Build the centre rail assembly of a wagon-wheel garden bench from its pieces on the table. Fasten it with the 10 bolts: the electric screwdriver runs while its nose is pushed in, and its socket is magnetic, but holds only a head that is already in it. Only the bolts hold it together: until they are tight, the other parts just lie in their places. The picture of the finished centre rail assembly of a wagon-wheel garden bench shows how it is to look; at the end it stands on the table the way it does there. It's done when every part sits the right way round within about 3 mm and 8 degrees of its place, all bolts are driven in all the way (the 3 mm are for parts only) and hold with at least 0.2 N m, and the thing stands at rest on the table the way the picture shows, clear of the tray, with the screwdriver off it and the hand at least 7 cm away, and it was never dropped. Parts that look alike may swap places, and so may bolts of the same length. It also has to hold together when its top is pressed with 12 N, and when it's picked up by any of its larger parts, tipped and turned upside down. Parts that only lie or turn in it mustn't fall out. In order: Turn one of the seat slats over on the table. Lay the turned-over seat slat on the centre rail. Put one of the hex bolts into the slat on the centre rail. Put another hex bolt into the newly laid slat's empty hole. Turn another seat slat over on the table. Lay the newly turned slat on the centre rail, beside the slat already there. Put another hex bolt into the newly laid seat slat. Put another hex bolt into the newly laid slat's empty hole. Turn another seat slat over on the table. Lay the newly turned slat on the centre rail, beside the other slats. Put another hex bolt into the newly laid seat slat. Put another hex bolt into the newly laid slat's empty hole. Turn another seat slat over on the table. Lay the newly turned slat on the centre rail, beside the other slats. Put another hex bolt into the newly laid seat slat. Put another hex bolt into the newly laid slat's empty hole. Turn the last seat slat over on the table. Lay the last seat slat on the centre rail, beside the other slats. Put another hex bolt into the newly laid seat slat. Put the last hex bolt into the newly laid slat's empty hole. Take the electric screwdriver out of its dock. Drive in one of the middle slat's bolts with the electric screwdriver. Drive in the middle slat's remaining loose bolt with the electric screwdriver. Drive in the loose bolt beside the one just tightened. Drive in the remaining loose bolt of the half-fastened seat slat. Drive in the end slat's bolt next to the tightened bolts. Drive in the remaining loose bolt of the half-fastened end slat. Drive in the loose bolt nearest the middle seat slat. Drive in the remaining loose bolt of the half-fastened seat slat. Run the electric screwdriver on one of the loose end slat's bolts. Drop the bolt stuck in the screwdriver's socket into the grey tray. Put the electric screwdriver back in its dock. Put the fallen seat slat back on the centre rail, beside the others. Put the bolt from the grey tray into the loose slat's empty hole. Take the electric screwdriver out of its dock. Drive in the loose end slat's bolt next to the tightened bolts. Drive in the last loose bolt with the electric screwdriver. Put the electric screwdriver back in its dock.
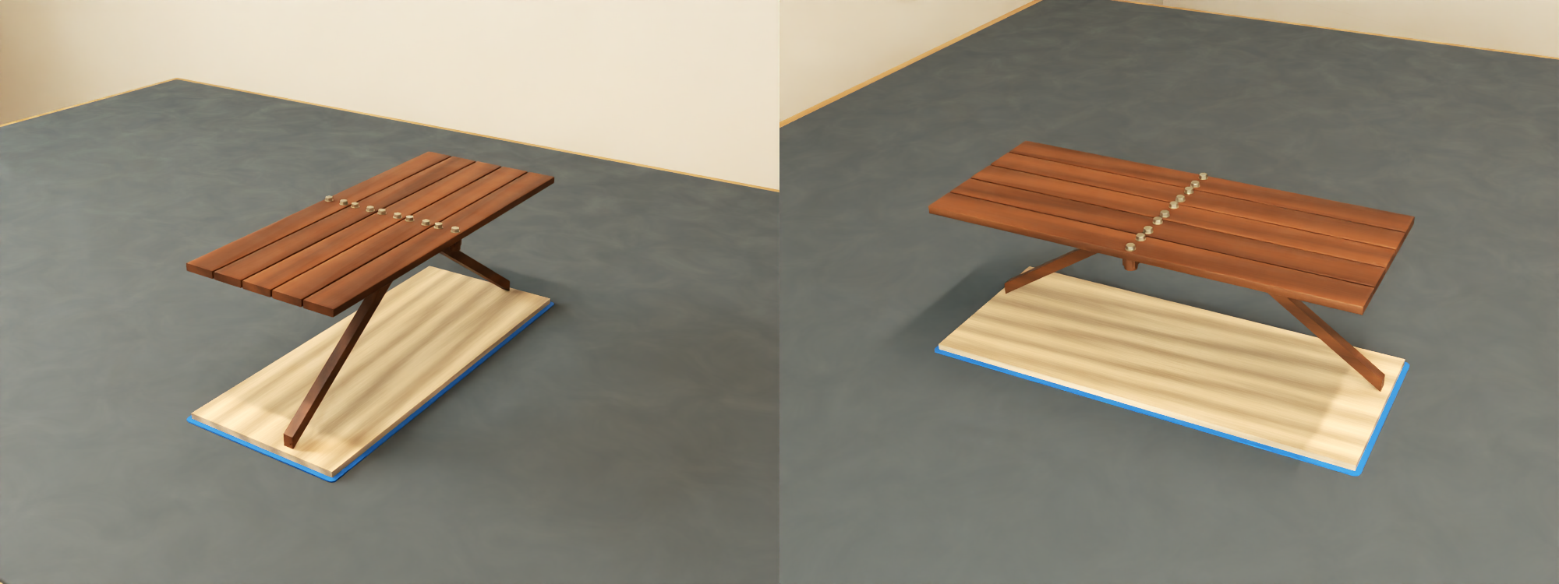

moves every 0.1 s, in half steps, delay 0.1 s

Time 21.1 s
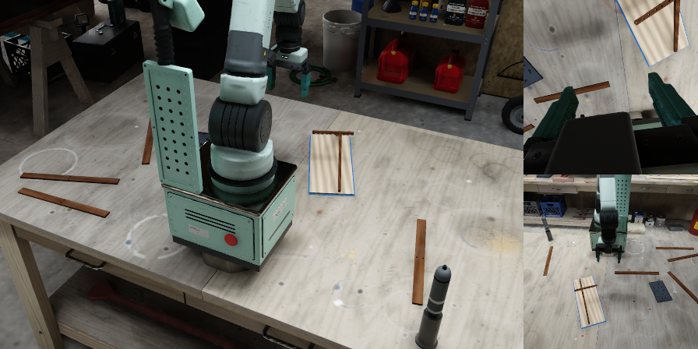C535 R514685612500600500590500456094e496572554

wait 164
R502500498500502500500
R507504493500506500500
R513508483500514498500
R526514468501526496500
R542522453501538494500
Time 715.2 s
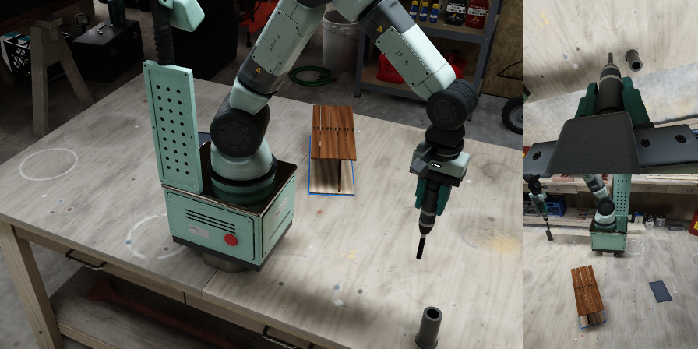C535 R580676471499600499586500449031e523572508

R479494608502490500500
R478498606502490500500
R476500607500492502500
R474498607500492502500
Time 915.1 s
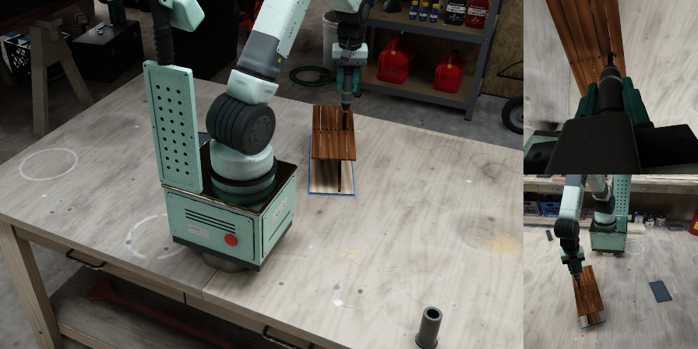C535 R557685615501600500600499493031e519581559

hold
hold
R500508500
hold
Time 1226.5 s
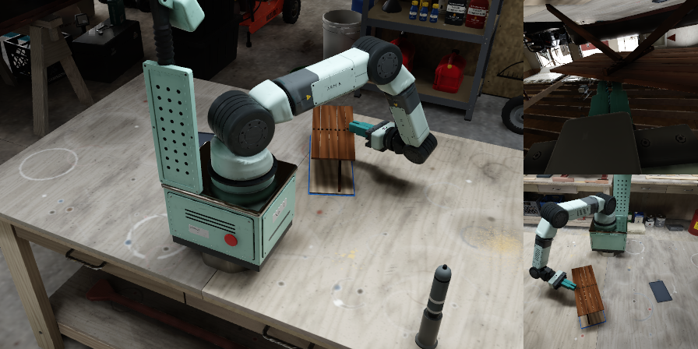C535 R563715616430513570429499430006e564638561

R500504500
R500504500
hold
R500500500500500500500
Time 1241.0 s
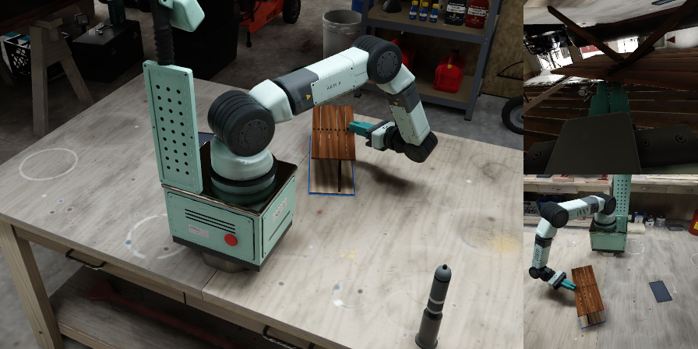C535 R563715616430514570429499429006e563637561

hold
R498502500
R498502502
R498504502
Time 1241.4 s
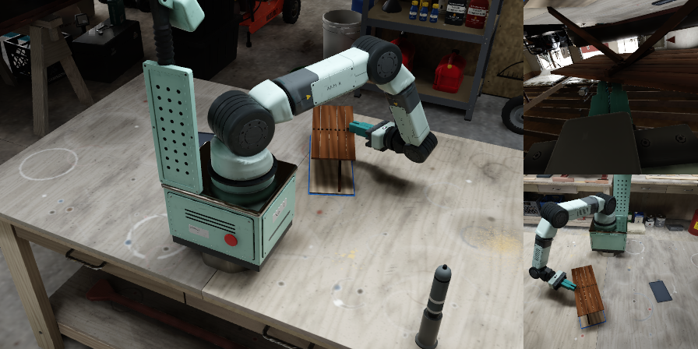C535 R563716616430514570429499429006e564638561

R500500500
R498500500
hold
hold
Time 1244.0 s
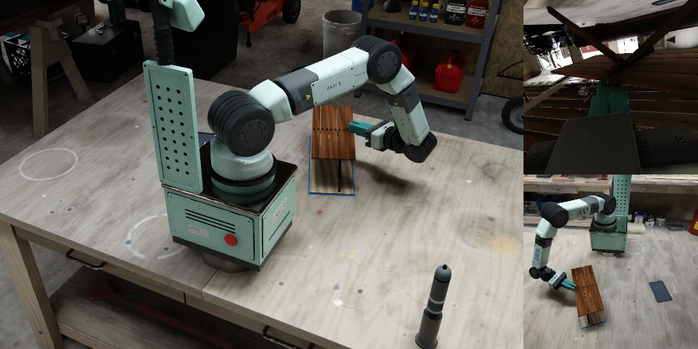C535 R563716616430514570429499429006e563637561

hold
R500500500500500502500
R500498500501502504500
hold
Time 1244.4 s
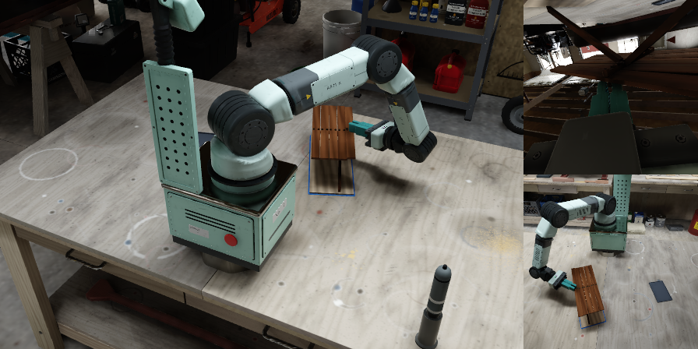C535 R563715616430514570429498429006e563637561

hold
R500500500
hold
hold
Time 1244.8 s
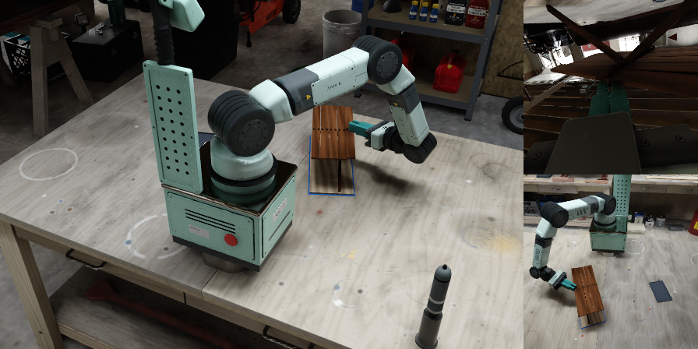C535 R563715616430513571429498430006e564638561

R500502500
R500504500
R500504500
hold
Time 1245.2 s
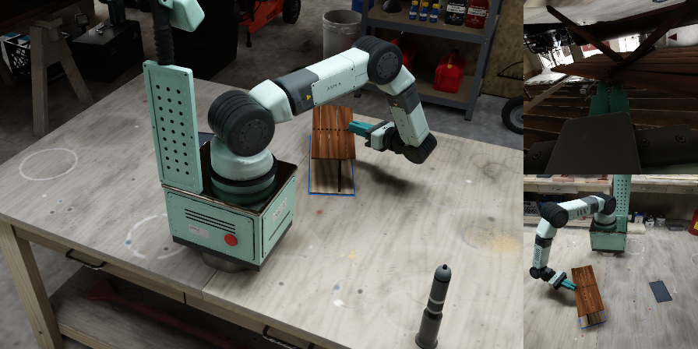C535 R563716616430513571429498430006e564638561

R500504500
hold
R500500500
hold
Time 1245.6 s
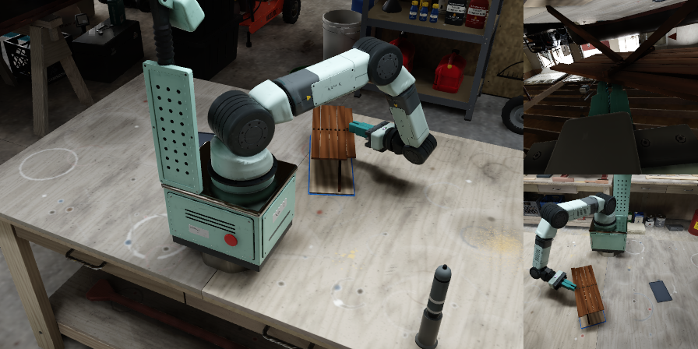C535 R563716616430512571429498430006e564638561

hold
hold
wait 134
R502498498503496495500
R502498498505494493500
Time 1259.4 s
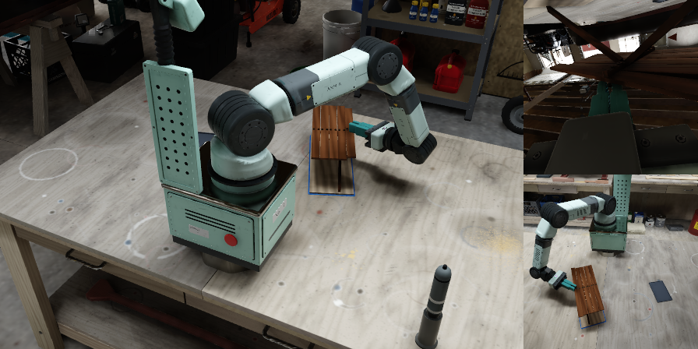C535 R563716616430513571429498430006e564638561

R502498498
hold
hold
hold
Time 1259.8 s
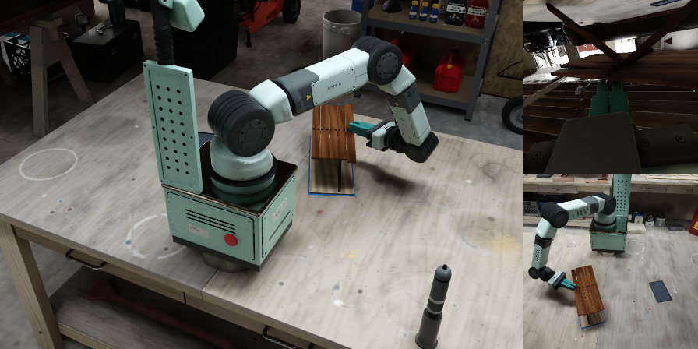C535 R563715615429514569430501428006e564638561

hold
hold
hold
R500502500
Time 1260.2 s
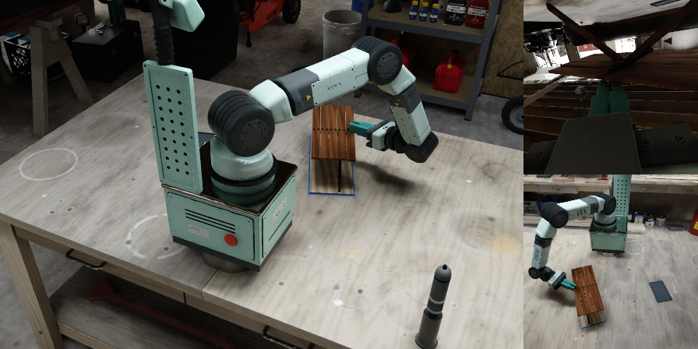C535 R563715615429514569430501428006e564638561

hold
R500502500
R500502502
hold
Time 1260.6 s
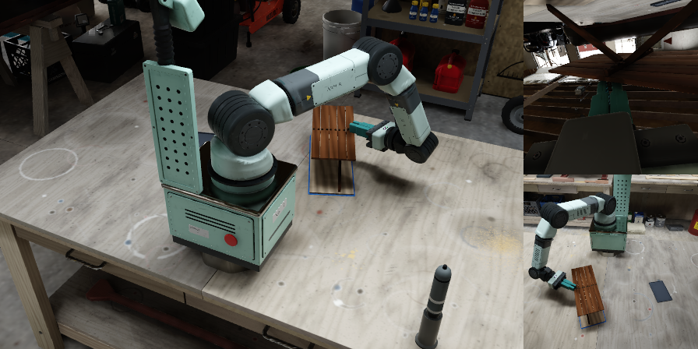C535 R563716615429514569430501428006e564638561

R500504500
hold
R500500500
hold
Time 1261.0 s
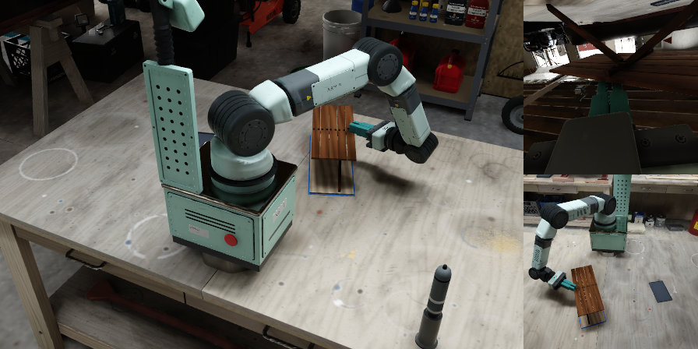C535 R563716616429513569430501428006e564639561

hold
hold
hold
hold
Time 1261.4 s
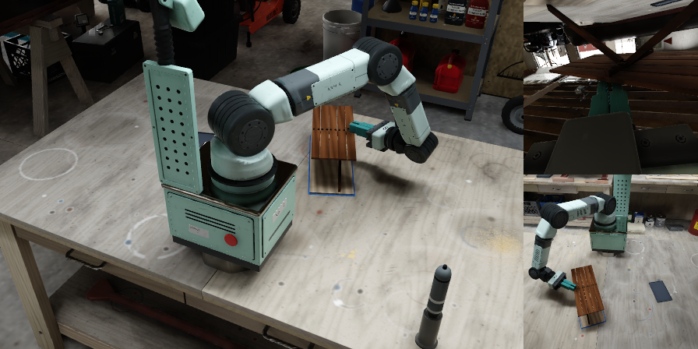C535 R563716616429514569430501428006e564638561

hold
hold
hold
hold
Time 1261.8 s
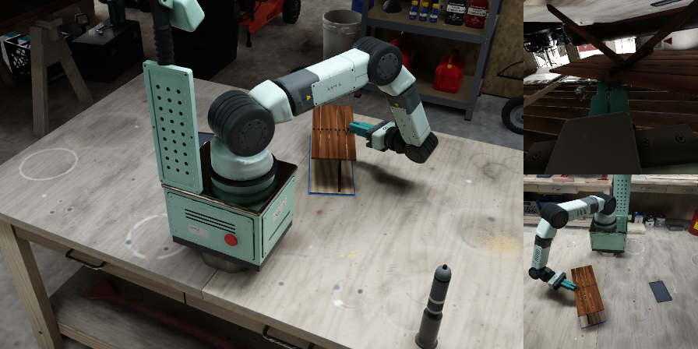C535 R563716616429514569430501428006e564638561

hold
hold
hold
hold
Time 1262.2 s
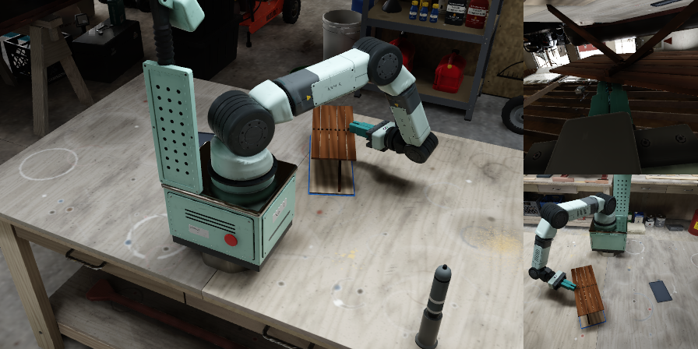C535 R563716616429514569430501428006e564638561

hold
hold
hold
hold
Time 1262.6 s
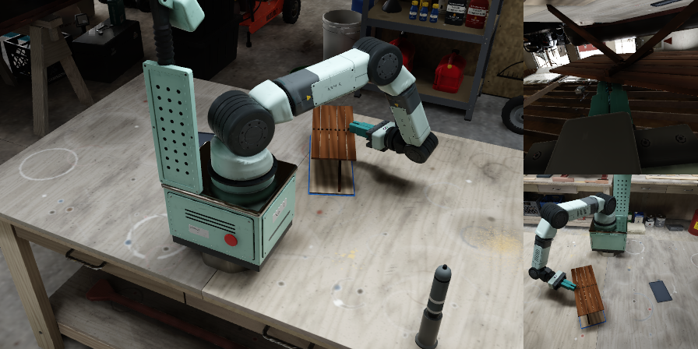C535 R563716616429514569430501428006e564638561

hold
hold
hold
hold
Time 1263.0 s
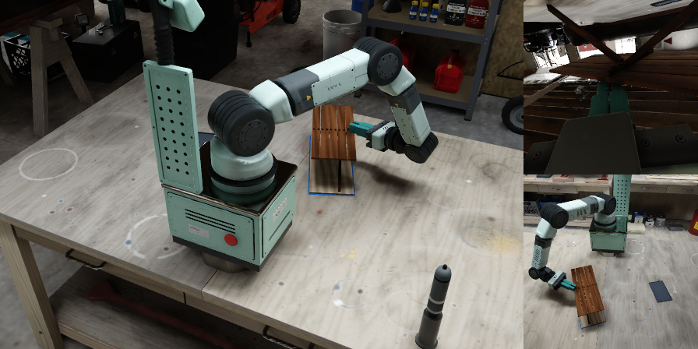C535 R563716616429514569430501428006e564638561

hold
hold
hold
hold
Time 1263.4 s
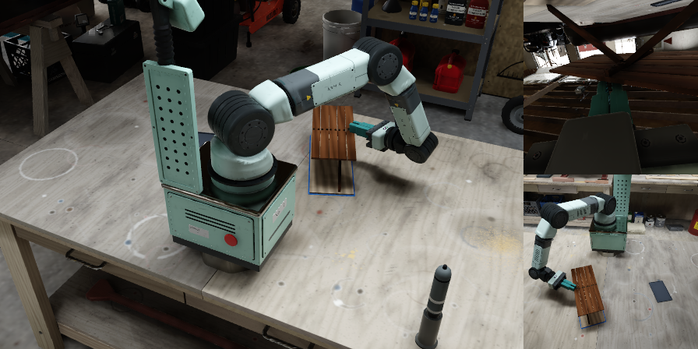C535 R563716616429514569430501428006e564638561

hold
hold
hold
hold
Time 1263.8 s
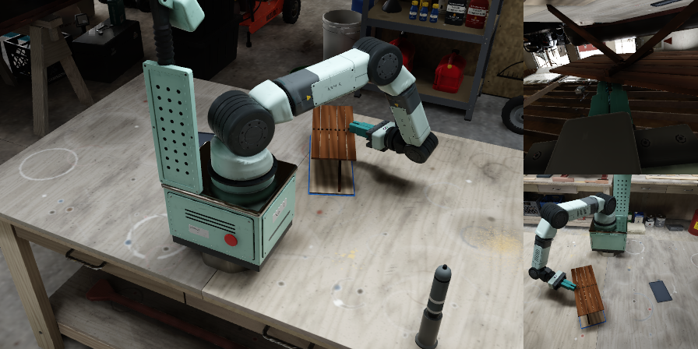C535 R563716616429514569430501428006e564638561

hold
hold
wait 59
R500500500500500500515
R500500498500500500504
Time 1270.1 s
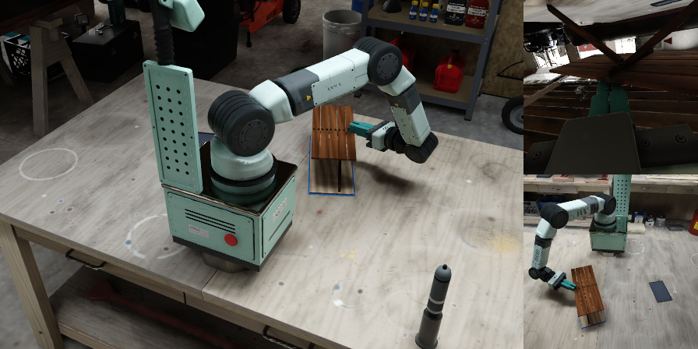C535 R563716616429514569430501428006e564638561

hold
R502492500
R502484500
R503466493500498498500
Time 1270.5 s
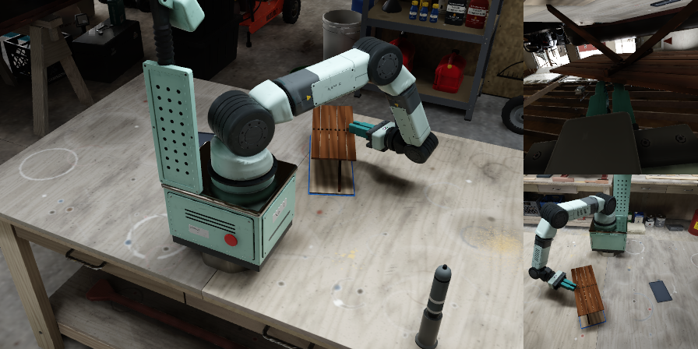C535 R563715615429514569430501428010e564638561

R500452482497494496500
R503450455491484494500
R506458425486476489500
R507472403482468483500
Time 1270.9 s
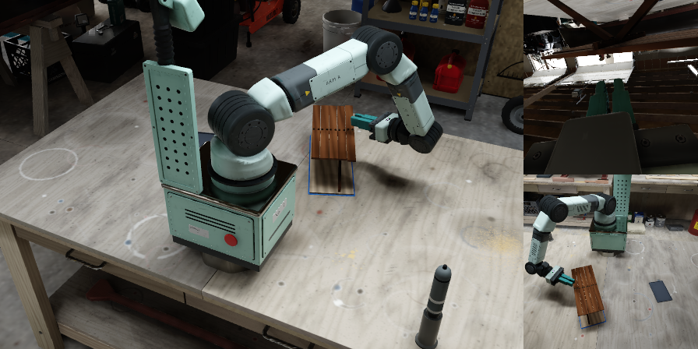C535 R564707611426517565434501425010e562630560

R505484389482464479500
R505490381484462479500
R510488374483462477500
R510488376485462476500e486464493
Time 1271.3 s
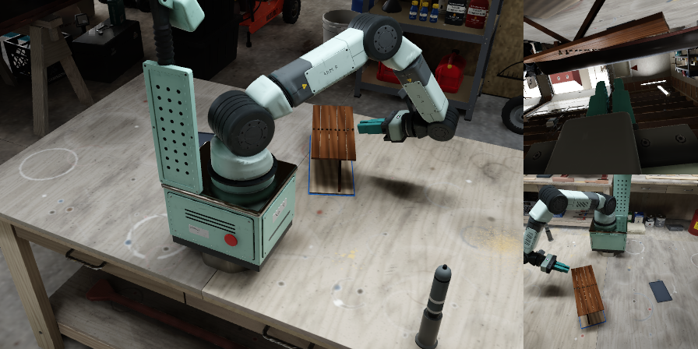C535 R566702586416537540456499410010e560618555

R510488384487462476500
R512488385491462475500
R516486383493462475500
R515484381493462475500
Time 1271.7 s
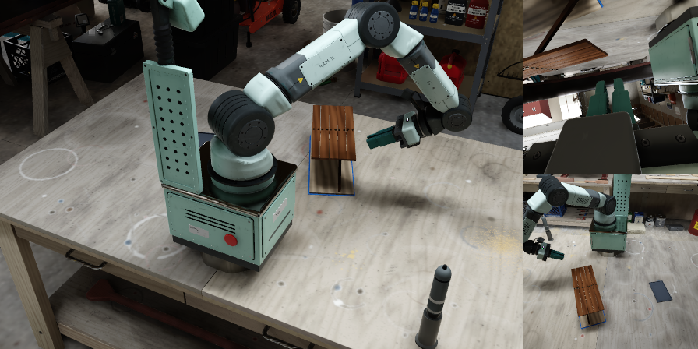C535 R568700565417552518477497403010e557612554

R515482379495462474540
R515484381497462474540
R518486386499462476540
R520486384501462475540
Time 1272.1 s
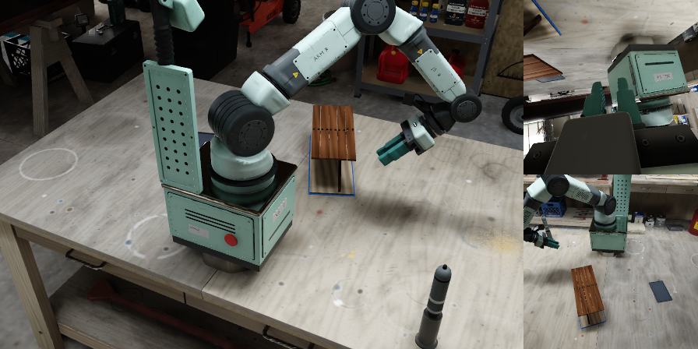C535 R571696540426567496502496400027e553603549

R519486380503464475529
R517486378505464475500
R519486382507464474500
R522484386509464474500
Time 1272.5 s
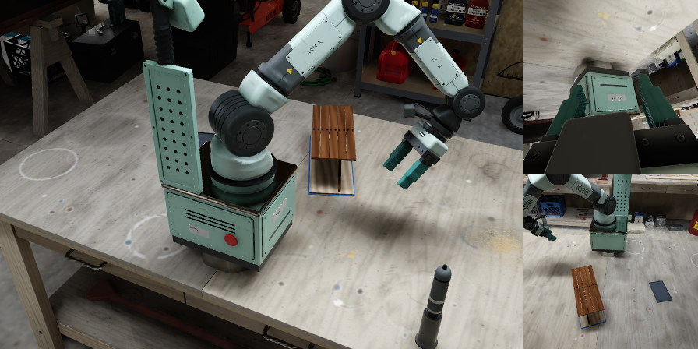C535 R575693513444580480529496404070e547591539

R521484392511466473500
R522482394511466475500
R523480389513466475500
R519480392516468476500
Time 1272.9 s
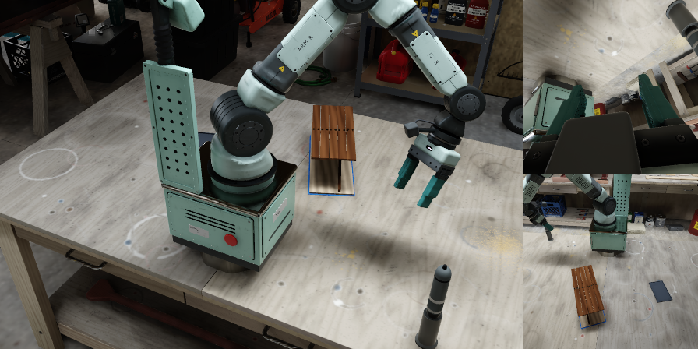C535 R580689491465590476551497414070e542583527

R517480391518468476500
R513482391520470478500
R511482392522470479500
R510484398523472481500
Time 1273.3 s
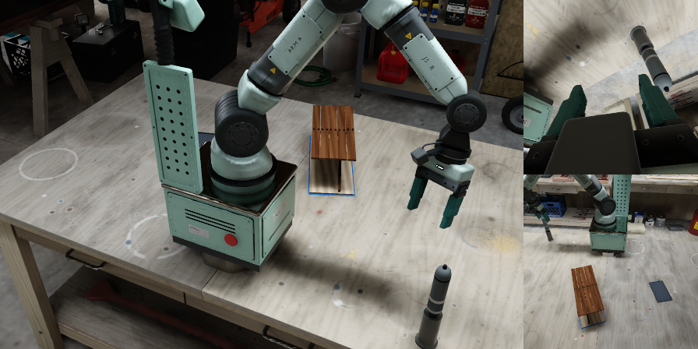C535 R583686471483597482566498425070e538580515

R513486400521472482500
R512498418517476484500
R507508433516482489500
R503518463511488494500
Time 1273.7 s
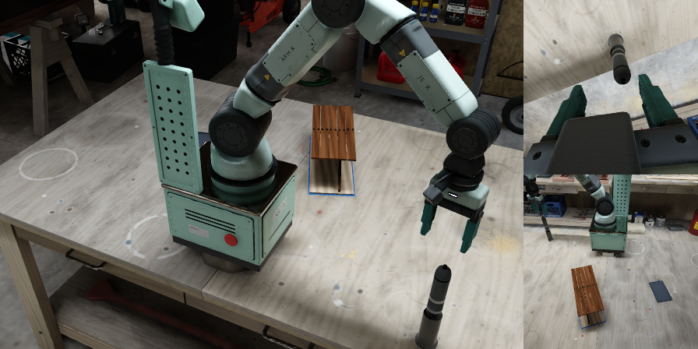C535 R585683451497600495579499439070e535580498

R500520482
R502516498
hold
hold
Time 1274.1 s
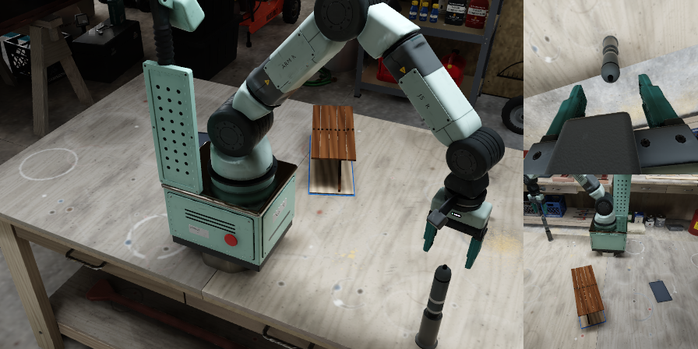C535 R586687446500600500582500443070e536583492

hold
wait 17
R500504500
R500512500
R500524500
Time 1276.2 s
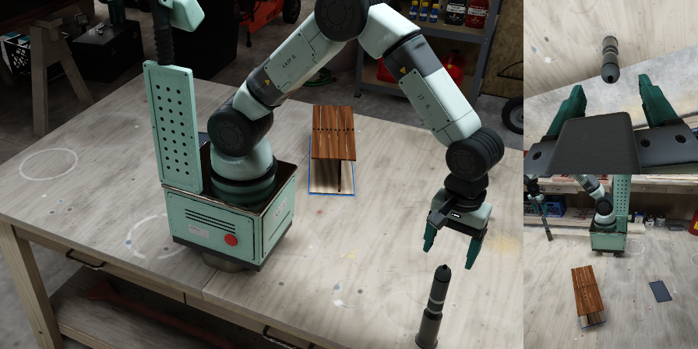C535 R586687446500600500582500443070e536583492

R500534500
R500548500
R500560500
R500568498
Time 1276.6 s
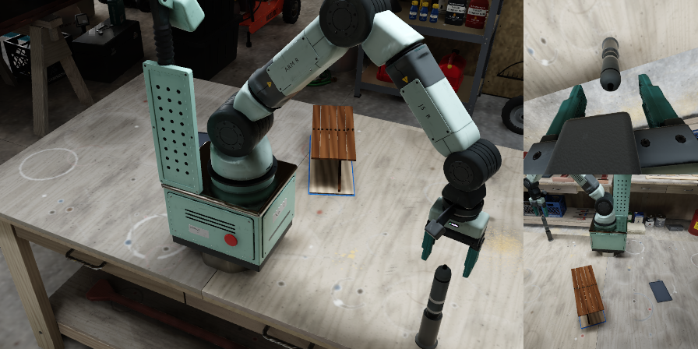C535 R586696446500600500582500443070e540587489

R501566494e530532486
R499560496
R500548498
R498534500
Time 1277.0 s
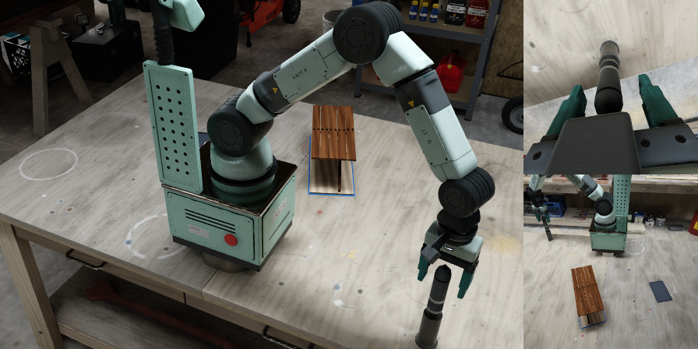C535 R586707445500600500582500443070e545592487

R498522500
R498512502
hold
R500500500
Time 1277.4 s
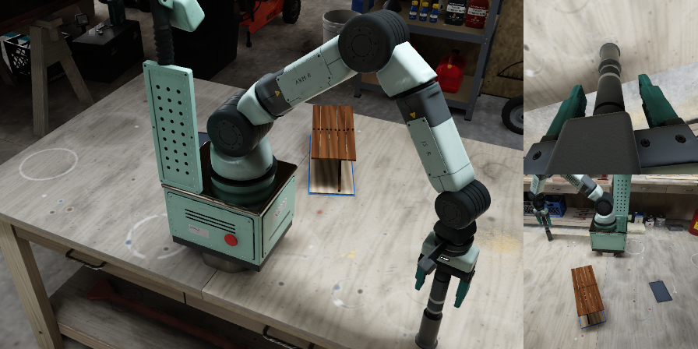C535 R585713445500600500582500443070e547595485

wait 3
R500502502
R500504502
R500506502
R500506502
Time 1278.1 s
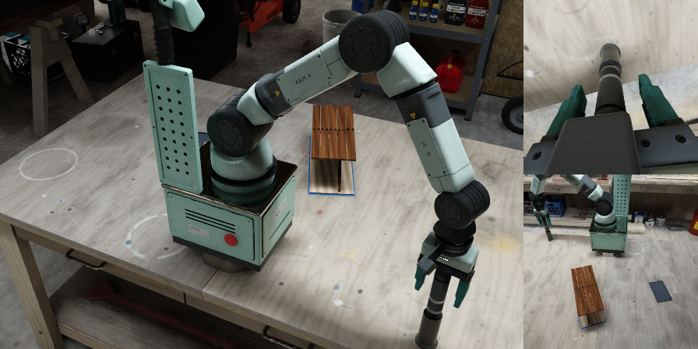C535 R585713445500600500582500443070e547595485

hold
R500504500
R500504500
R500506500
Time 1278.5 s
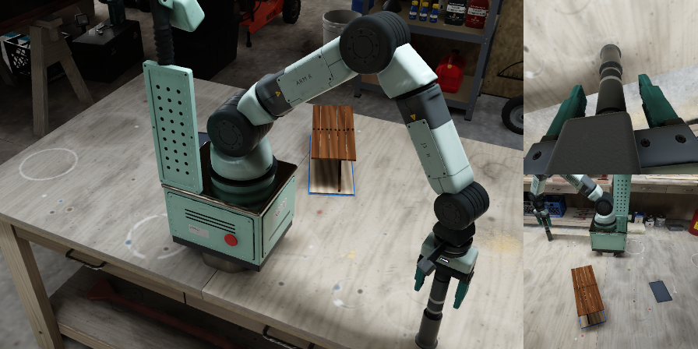C535 R585714446500600500582500443070e547595485

R500500500
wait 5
R500500500500500500460
R500500500500500500460
R500500500500500500460
hold
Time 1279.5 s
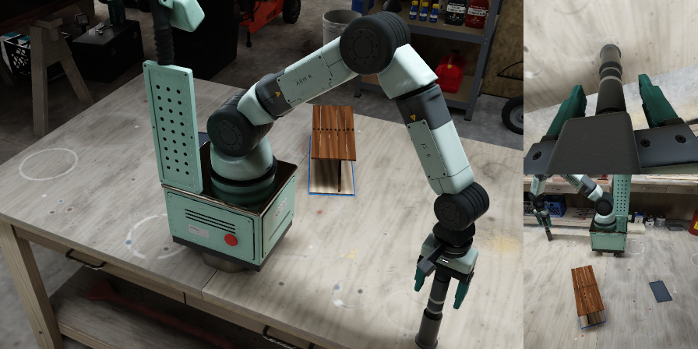C535 R585714445500600500582500443064e547596485

R500500500500500500460
R500500500500500500460
R502500500500500500490
R502500500500500500490
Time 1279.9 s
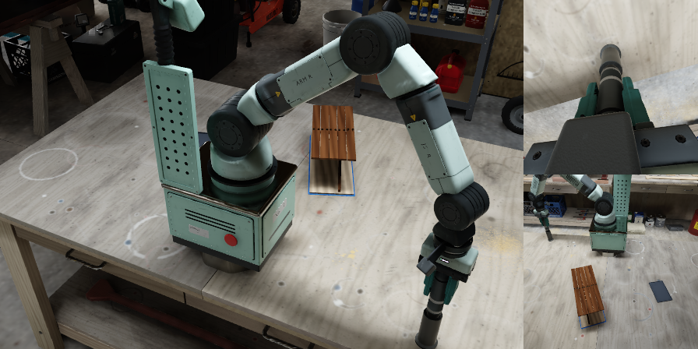C535 R585714445500600500582500443031e547596485

R500500500500500500490
hold
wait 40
R500494500
R500484500
